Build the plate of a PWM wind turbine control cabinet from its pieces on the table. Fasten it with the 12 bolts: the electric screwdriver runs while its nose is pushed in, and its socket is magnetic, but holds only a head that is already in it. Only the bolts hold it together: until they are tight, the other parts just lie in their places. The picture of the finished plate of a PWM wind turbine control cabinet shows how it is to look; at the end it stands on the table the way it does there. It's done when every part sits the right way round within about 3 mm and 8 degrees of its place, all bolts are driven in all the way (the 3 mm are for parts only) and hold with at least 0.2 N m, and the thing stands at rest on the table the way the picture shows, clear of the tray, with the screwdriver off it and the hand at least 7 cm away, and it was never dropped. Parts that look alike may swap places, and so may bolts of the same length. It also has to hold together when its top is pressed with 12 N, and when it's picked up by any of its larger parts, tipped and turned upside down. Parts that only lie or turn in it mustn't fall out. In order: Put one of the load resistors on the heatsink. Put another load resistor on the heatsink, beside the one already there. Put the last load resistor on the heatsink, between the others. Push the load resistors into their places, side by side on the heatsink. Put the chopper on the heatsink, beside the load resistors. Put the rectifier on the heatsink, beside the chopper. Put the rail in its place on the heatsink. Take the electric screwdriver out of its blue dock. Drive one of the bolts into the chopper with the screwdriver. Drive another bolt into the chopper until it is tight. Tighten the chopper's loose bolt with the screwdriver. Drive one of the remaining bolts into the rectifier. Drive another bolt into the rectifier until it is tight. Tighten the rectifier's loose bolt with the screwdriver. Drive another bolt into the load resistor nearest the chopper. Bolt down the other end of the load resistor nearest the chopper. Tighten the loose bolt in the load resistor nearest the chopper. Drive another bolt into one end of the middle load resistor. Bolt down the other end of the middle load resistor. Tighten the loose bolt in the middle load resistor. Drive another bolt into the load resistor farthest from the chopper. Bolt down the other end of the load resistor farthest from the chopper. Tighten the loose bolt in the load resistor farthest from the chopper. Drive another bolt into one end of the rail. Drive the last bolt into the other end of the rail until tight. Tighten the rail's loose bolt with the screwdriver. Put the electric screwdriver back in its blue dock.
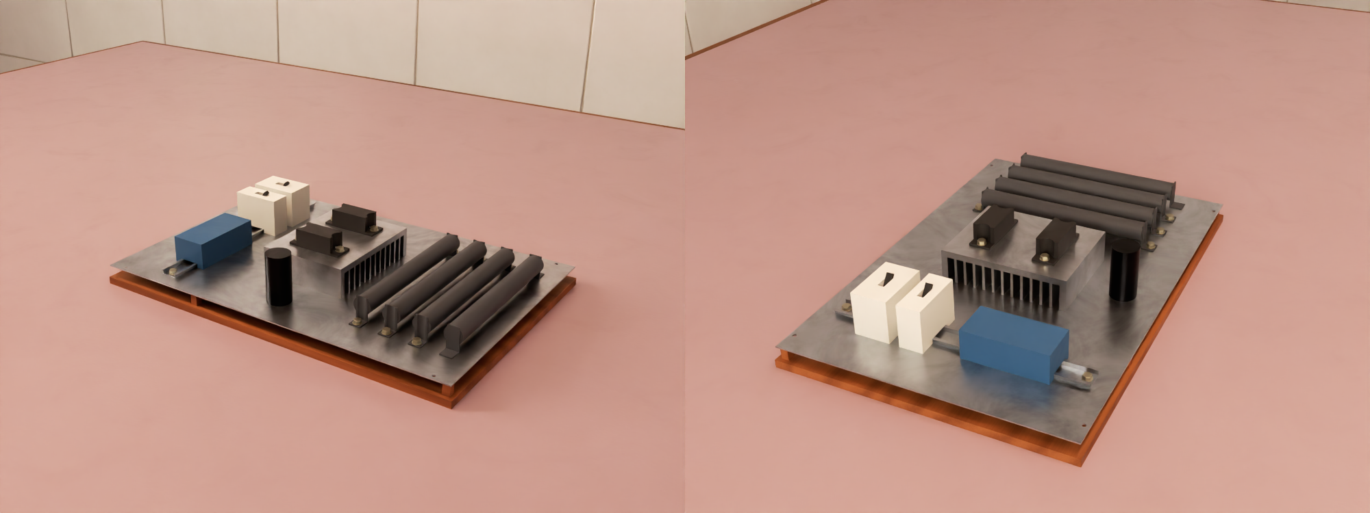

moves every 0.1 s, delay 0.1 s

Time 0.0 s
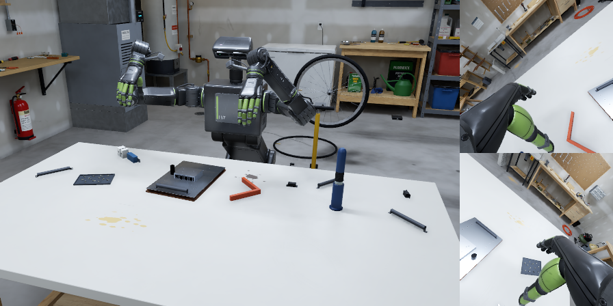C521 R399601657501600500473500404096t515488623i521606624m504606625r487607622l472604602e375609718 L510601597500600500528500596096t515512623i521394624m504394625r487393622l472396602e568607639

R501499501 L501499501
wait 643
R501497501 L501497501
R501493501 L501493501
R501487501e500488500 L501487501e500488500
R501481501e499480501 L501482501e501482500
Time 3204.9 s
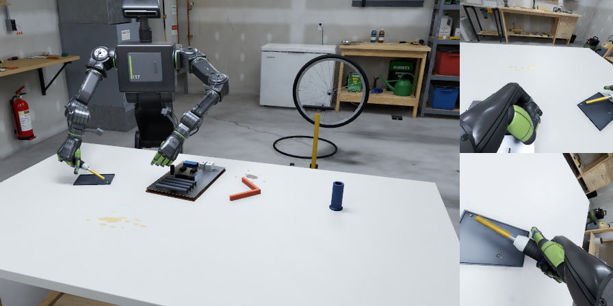C521 R334669641491593535463530412000t565597578i521530570m505529561r489528555l473537570e314628713 L420656622438577514510490599000t521456580i517453624m506456574r490460566l478462560e483594706

R499500496484492504500
R498500495484492505500
R499499495484492505500
R499499495484491505500
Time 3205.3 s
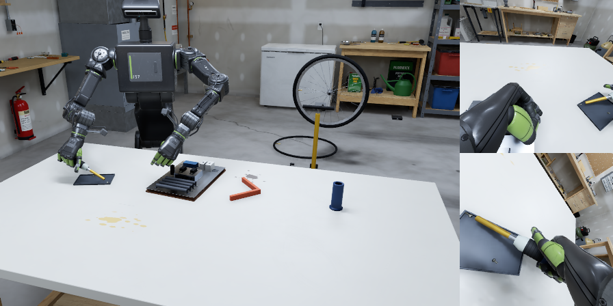C521 R333671637482598512473507404000t565597578i521530570m505529561r489528555l473537570e309632720 L420656622438577514510490599000t521456580i517453624m506456574r490460566l478462560e483594706

R499498495484491504500
R499498495484492504500e487502514
R499498495484492505500
R500497495484492505500
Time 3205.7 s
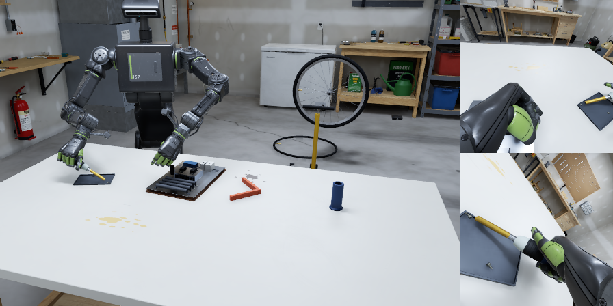C521 R332671634475596486486482403000t565597578i521530570m505529561r489528555l473537570e303634727 L420656622438577514510490599000t521456580i517453624m506456574r490460566l478462560e483594706

R500497496484491504500
R500497496484492504500
R499497496485493504500
R500497497488494503500
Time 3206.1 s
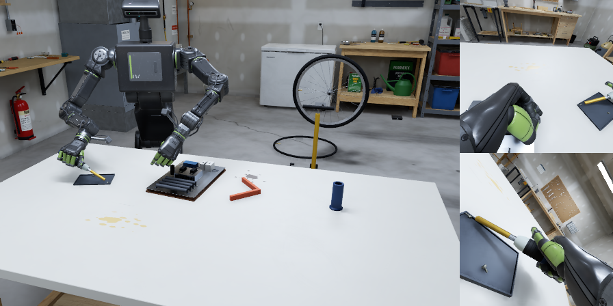C521 R331670630472587461500459409000t565596578i521530570m505529561r489528555l473537570e299635733 L420656622438577514510490599000t521456580i517453624m506456574r490460566l478462560e482594706

R500497499491495503500
R500497500494497502500
hold
hold
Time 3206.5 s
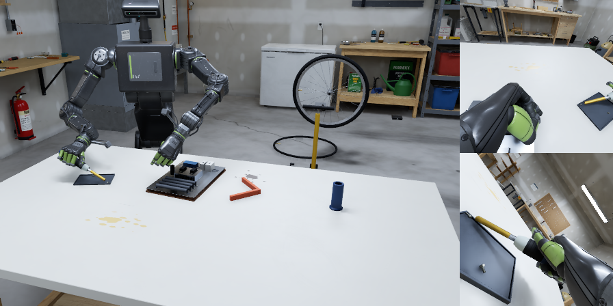C521 R331669628471580447508447416000t565596578i521530570m505529561r489528555l473537570e298637737 L420656622438577514510490599000t521456580i517453624m506456574r490460566l478462560e482594706

hold
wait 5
R500498501501499499500
hold
R500498501500500500500
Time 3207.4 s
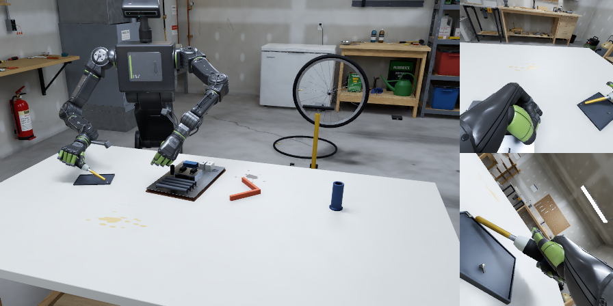C521 R331669628472580447509447416000t565596578i521530570m505529561r489528555l473537570e298637737 L420656622438577514510490599000t521456580i517453624m506456574r490460566l478462560e482594706

hold
hold
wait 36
R501499501
R503500501
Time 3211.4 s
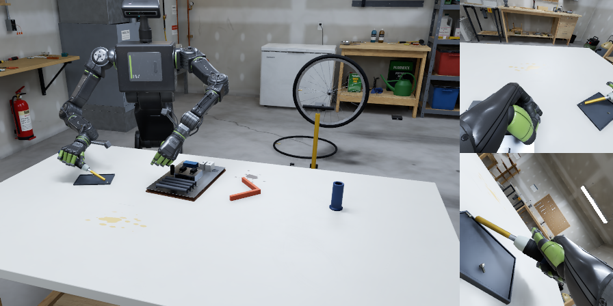C521 R331669628472580447509447416000t565596578i521530570m505529561r489528555l473537570e298637737 L420656622438577514510490599000t521456580i517453624m506456574r490460566l478462560e482594706

R504500501500501500500
R504500501
R504501500
R503501500
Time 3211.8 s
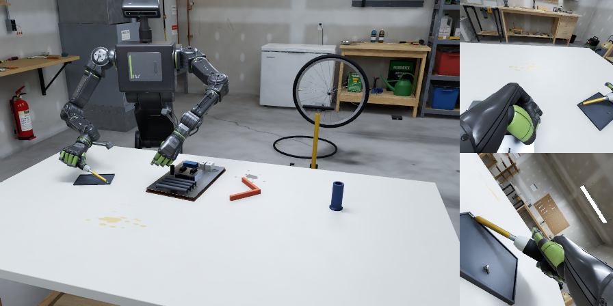C521 R333670628471580447508447416000t565596578i521530570m505529561r489528555l473537570e299637736 L420656622438577514510490599000t521456580i517453624m506456574r490460566l478462560e482594706

R501502500
R501502499
R501501499
R500500499
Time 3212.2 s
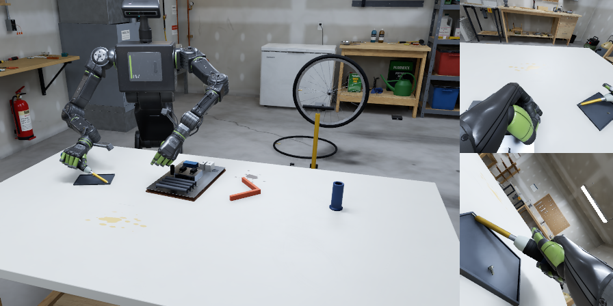C521 R333672627471580447508447416000t565596578i521530570m505529561r489528555l473537570e301638736 L420656622438577514510490599000t521456580i517453624m506456574r490460566l478462560e482594706

R500500499
hold
hold
hold
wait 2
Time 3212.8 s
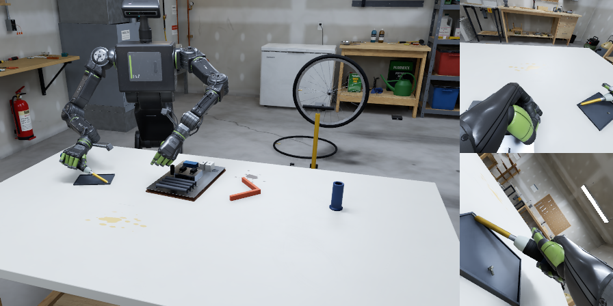C521 R333672627472580447508447416000t565596578i521530570m505529560r489528555l473537570e301638736 L420656622438577514510490599000t521456580i517453624m506456574r490460566l478462560e482594706

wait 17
R500499501502502501500
R500500502505504500500
R501500503508505499500
R501500504510506498500
